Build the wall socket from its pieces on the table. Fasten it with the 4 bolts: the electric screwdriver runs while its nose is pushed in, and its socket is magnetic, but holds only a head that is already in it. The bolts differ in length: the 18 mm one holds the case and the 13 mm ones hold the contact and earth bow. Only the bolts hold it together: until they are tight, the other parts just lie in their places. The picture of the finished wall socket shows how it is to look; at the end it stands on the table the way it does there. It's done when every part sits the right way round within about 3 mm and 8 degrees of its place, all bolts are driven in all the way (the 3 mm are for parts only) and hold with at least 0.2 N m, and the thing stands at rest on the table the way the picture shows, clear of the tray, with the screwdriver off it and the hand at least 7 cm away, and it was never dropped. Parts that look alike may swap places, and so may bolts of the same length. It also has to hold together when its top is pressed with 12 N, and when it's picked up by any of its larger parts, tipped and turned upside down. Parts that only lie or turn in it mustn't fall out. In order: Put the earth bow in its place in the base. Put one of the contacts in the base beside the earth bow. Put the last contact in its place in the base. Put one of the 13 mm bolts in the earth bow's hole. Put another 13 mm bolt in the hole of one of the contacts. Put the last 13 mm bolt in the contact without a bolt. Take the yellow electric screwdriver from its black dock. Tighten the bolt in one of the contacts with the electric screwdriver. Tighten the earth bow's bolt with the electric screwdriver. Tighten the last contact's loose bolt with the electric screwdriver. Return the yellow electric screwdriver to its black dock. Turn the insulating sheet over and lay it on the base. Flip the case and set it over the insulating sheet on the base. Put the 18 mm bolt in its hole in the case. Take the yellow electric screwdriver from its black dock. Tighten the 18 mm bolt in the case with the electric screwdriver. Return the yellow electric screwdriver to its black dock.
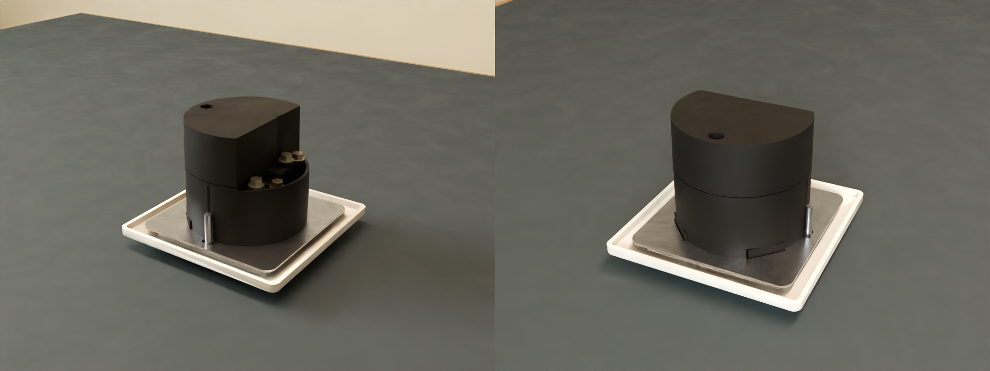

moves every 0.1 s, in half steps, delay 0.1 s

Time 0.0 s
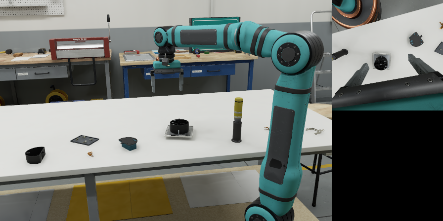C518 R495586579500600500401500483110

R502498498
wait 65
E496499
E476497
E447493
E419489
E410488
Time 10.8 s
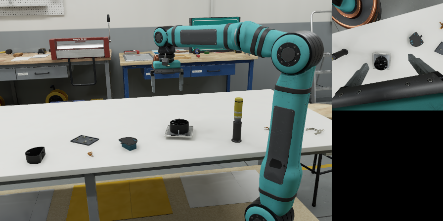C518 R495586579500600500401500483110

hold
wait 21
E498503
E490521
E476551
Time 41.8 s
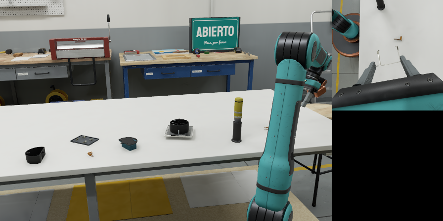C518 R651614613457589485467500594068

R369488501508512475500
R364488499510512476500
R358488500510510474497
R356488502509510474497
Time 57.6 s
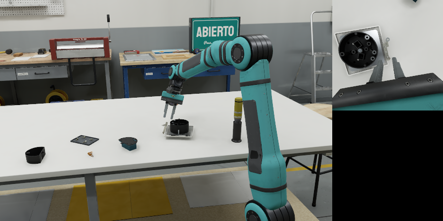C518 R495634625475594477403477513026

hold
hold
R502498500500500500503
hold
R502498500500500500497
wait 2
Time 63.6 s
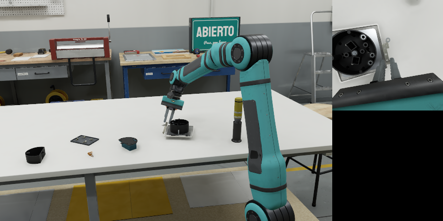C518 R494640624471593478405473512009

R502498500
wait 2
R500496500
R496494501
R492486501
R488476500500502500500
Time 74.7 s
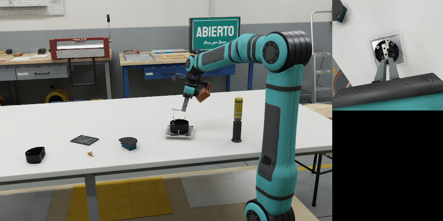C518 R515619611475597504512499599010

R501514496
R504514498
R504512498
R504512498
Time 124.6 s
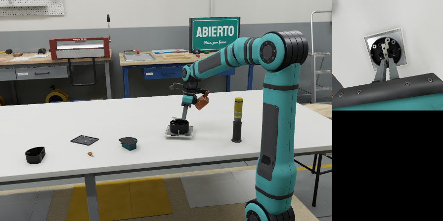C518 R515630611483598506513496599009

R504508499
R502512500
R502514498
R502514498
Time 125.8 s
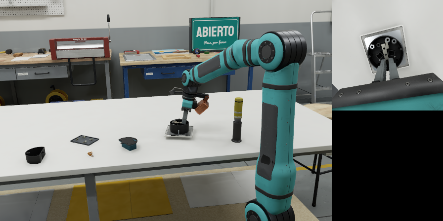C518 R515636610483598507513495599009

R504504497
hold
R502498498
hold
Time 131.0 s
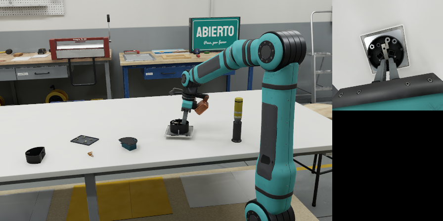C518 R515636610484599506513496599009

hold
hold
hold
R502500500
hold
hold
R502502500
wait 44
R502500500499500496500
hold
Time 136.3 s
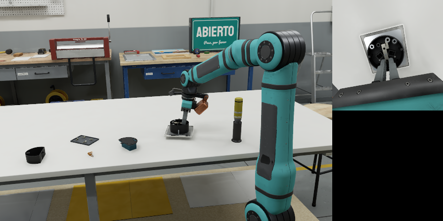C518 R515636610485599506513496599009

hold
hold
R500502500
hold
R502500500
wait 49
R502500500502500498500
R502500500501500496500
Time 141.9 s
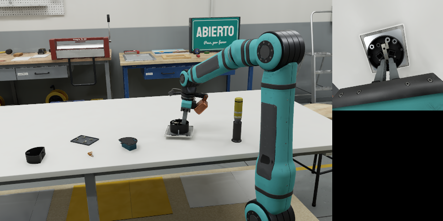C518 R515636610487599506513496599009

hold
R502502500
hold
R500500500
hold
R502500502
R502500500
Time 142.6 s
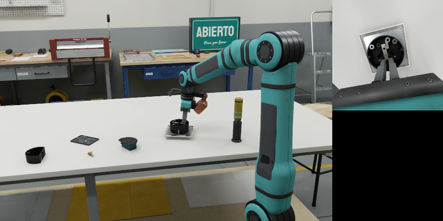C518 R515636610489599506513496599009

hold
hold
R502502500
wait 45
R502500500
R502500500500500498500
hold
hold
hold
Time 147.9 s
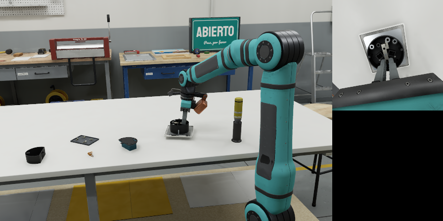C518 R515636610489599506512496599009

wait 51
R502500500500500498500
hold
hold
R500502500502502498500
hold
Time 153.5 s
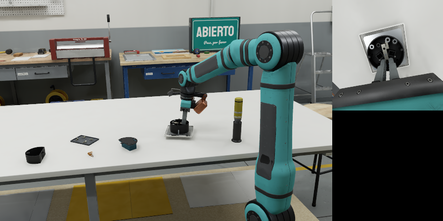C518 R515636610490599505512496599010

R502500502
hold
R502500500500500500500
hold
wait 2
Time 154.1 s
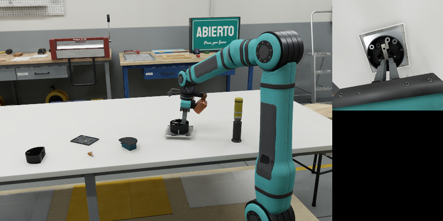C518 R515636610490599505513496599009

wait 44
R502502500
hold
R502500500
hold
hold
hold
hold
hold
hold
hold
hold
hold
R502502500
hold
hold
hold
hold
hold
hold
hold
hold
hold
hold
hold
hold
hold
hold
hold
hold
hold
hold
hold
hold
hold
hold
hold
hold
hold
hold
hold
hold
hold
hold
hold
hold
hold
hold
hold
hold
hold
hold
hold
hold
hold
hold
hold
R502500500
R502500500502500498500
hold
hold
R500500500500500498500
hold
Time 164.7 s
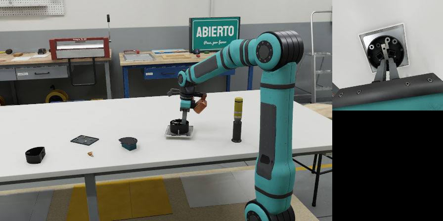C518 R515636610491599506513495599010

hold
R502502500
hold
R502500500
hold
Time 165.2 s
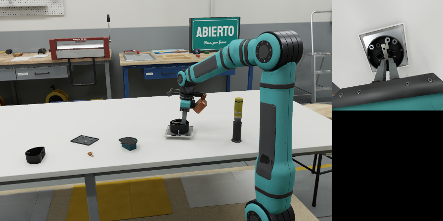C518 R515636611492599505513496599009

hold
R502500498
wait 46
R501502496
hold
R499500496
R500500498
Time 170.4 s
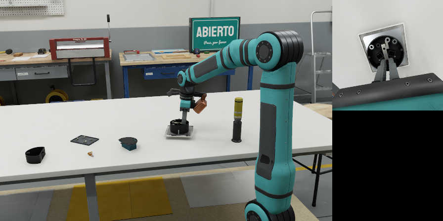C518 R515636610491599506513495599009

hold
hold
R502500500
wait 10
R502502500500500500514
R502502500500500500505
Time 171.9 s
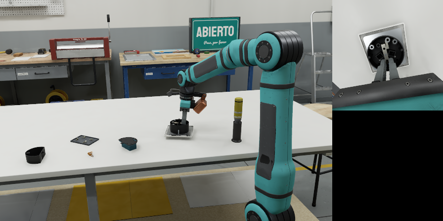C518 R515636610491599505513496599013

R502498498
R501490496
R501482496
R502472498
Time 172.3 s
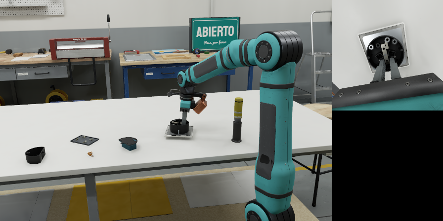C518 R515637611492600505513496599015

R500464498
R500464498
R500468498
hold
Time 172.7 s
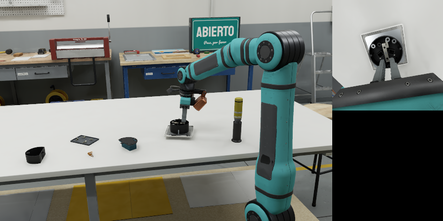C518 R515632610492599505513496599015

hold
hold
R502498498
hold
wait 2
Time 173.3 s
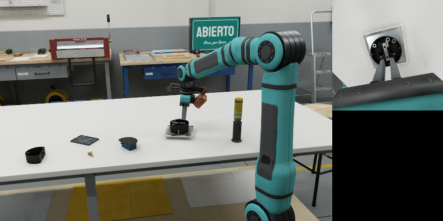C518 R515630610492600505513496599015

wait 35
R502498500500500502503
R502500500501500504500
R502504500499500508500
R502510500498500516500
R500518500497500521500
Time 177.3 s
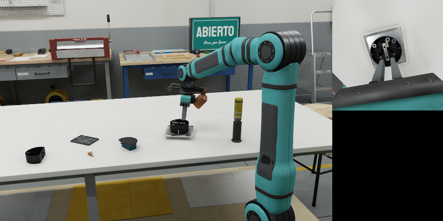C518 R515630610490599505513496599018

R502520500495500523500
R500520500496500519500
R502516500
R502512500
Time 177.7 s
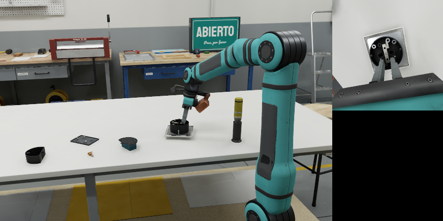C518 R515634611478598503513500599018

R502508500500500502500
R502506498
hold
hold
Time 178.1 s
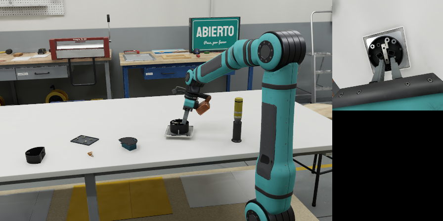C518 R515636611476597502513501599018

hold
R500498498500500500496
hold
R500498500500500500487
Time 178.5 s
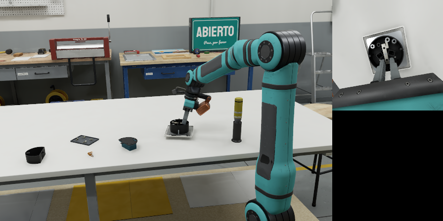C518 R515636611476597502513501599014

R502496500
hold
hold
R502498498
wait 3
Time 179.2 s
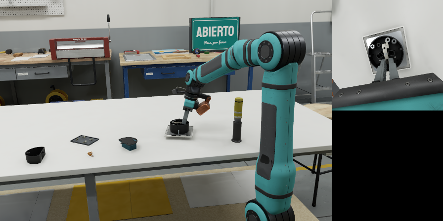C518 R515636611476597502513501599009

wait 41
R502500498502500500500
R502502498
R502502498
R502502498502500500500
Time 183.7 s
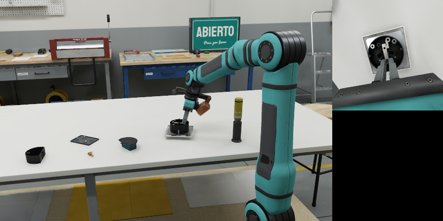C518 R515636611475597503513500599009

R502502498
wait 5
R502502500
hold
hold
hold
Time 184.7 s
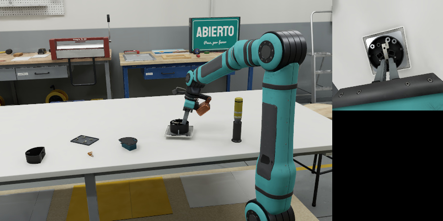C518 R515636611475597504513500599009

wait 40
R502500498499500496500
R502500498499500492500
R502500498499500490500
R502502498
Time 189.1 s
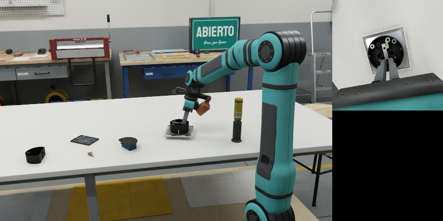C518 R515636611477597503513500599009

hold
hold
hold
hold
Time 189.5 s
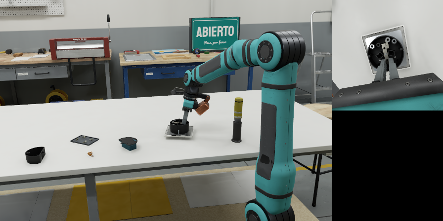C518 R515636611479598503513500599009

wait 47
R502500498499498496500
R502500498499498492500
R502500498499498492500
R502502498
hold
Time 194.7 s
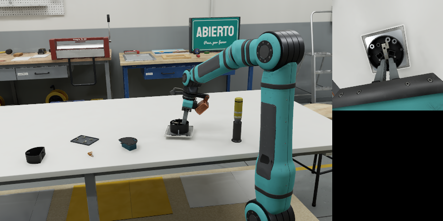C518 R515636611482598503512500599009

hold
hold
R500500498
hold
R502500498
R502502498
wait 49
R502500498500500498500
R502500498500500496500
R502500498499500494500
hold
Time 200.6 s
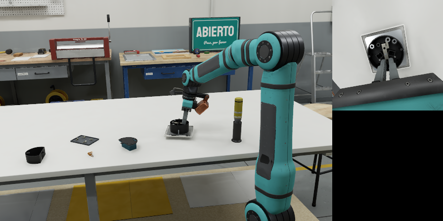C518 R515636611483599503512499599009

R502502498
hold
hold
R500500498
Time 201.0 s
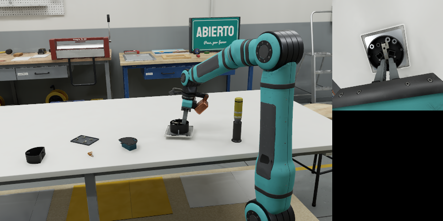C518 R515636611485599503512499599009

hold
R502500498
hold
R502502498
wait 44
R502500498500500498500
R502500498500500496500
hold
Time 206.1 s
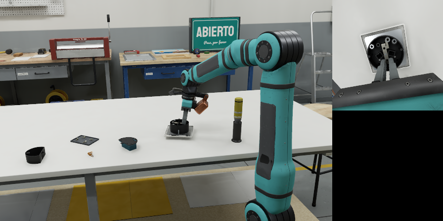C518 R515636611485599502512499599009

R502502498499498496500
hold
hold
R500500496
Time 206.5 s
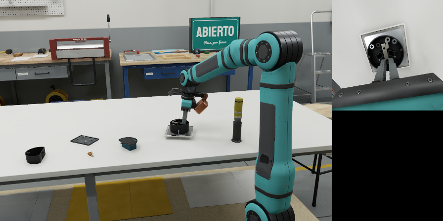C518 R515636611487599502512499599009

hold
R500502498
R502502498
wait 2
R502500498
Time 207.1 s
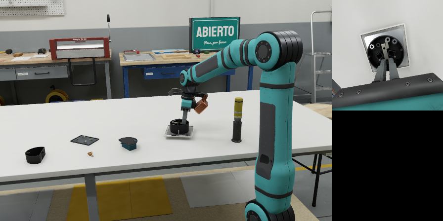C518 R515636611487599502512499599009

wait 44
R502500498500500498500
R502500498500500496500
hold
R502502498
hold
hold
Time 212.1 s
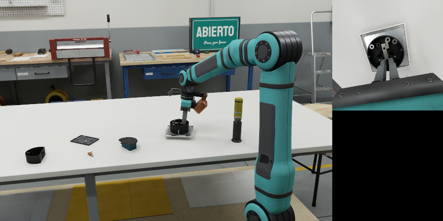C518 R515636611489599502512499599009

hold
hold
hold
hold
hold
hold
R502500500
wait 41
R502500498500500500514
R502500498500500500505
hold
R502494498
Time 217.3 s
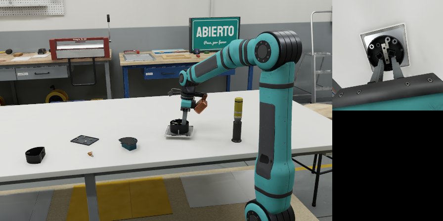C518 R515637610489599502512500599014

R502486498
R502474500
R504464500
R504462500
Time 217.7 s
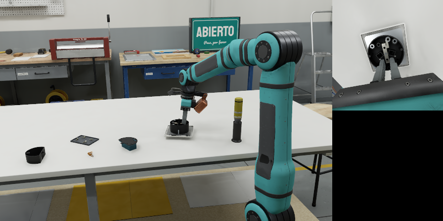C518 R515634610489599502512500599014

R502468500
hold
R502490498
hold
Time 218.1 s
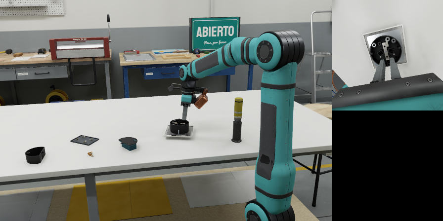C518 R515630611489599502512500599014

R502496498
hold
hold
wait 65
R500498498500500500495
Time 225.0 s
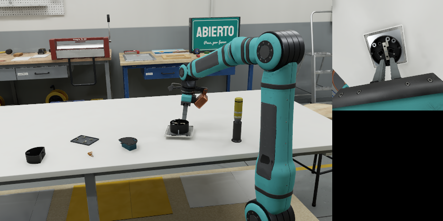C518 R515630611489599502512500599014

R489494493500496502500
R476490485500490504500
R452484467501480508500
R431482451501472512500
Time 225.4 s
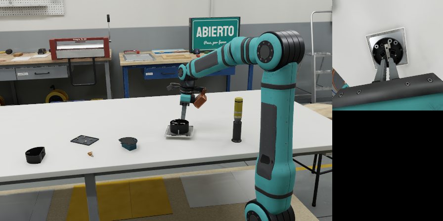C518 R513629609488599501508500600009

R413482438499464514500
R406486430498460516500
R402490427498458516500
R400490425496456518500
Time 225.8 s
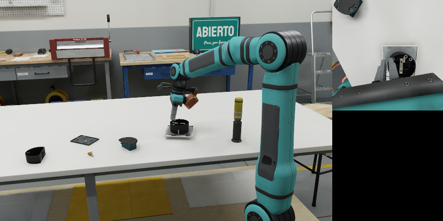C518 R497627598479598497485500599009

R402494427495456518500
R405500428494456517500
R406506430493456517500
R405510428492456516500
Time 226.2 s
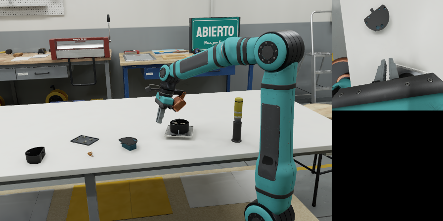C518 R482627588473596490464500593009

R402510428491456516500
R399510429492458516500
R400508429491458516500
R400508430488456514500
